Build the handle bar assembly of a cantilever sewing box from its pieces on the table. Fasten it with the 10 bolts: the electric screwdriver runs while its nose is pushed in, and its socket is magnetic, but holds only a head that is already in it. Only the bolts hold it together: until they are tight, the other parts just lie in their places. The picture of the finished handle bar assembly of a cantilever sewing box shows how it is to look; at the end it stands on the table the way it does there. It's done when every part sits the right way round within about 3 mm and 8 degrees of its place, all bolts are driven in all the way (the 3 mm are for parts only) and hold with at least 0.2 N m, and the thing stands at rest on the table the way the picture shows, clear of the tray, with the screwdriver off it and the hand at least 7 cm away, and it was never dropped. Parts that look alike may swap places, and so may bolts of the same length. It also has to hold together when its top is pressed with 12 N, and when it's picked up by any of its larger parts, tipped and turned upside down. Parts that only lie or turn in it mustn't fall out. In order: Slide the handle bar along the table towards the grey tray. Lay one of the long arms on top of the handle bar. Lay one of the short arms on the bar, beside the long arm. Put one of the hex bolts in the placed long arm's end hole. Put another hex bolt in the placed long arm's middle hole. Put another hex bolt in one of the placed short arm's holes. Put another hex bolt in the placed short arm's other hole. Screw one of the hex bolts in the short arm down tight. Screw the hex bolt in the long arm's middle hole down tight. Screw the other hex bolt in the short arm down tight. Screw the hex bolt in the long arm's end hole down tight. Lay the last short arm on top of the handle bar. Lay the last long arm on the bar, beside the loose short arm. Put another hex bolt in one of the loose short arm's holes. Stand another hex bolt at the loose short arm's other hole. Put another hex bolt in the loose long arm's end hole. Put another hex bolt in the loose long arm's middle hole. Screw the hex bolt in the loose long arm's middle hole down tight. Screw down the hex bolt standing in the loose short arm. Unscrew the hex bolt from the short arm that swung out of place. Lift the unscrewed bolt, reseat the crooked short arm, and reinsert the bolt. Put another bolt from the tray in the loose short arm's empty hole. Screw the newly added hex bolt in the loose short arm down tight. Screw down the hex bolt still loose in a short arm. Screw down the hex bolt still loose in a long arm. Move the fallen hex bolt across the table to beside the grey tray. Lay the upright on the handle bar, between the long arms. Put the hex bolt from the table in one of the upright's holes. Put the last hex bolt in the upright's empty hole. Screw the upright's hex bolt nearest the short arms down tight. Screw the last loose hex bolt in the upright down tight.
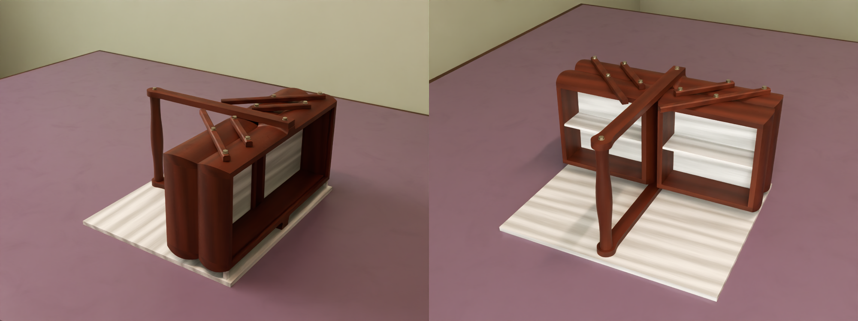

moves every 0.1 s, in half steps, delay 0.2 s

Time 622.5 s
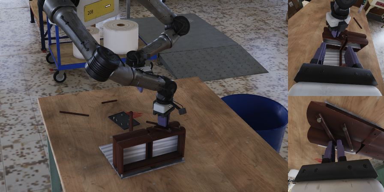C527 R529749666499600496477496403010e470660630 L513723703543538418411499454054e549682797

R502500501502382501500
R500500500500416500500
R500500500500464500500
hold
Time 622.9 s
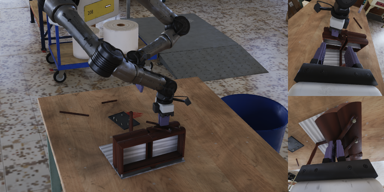C527 R530748665502600496546496411006e472657630 L513723703543538418411499454054e549682797

hold
hold
hold
hold
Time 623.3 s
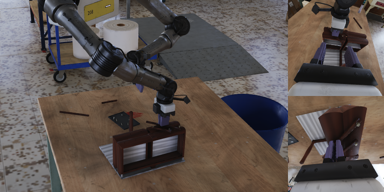C527 R530748665501600496546496412006e473657630 L513723703543538418411499454054e549682797

hold
hold
hold
hold
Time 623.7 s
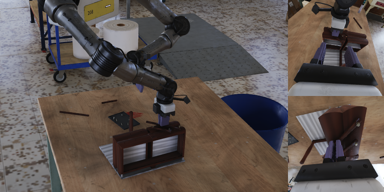C527 R530748665501600496546496411006e473657630 L513723703543538418411499454054e549682797

R499500502500522500500e502498501
R499502502500570500500
R499502502500606500500
R499504502500618500500
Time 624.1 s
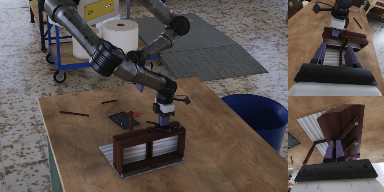C527 R530748666500600496524496403006e472657630 L513722703543537418411499454054e549681797

R500504500500618500500e486522501
R500504500501620498500
R500504500501620498500
R500504500500620500500
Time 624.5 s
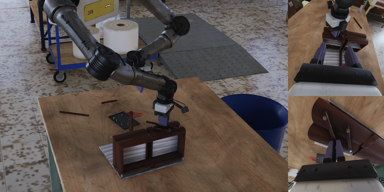C527 R528748667497600498432496427006e469662630 L513723703543538418411499454054e549682797

R500504500500620500500e485522505
R500504500500620500500
R500504500500620500500
R498502499500618500500
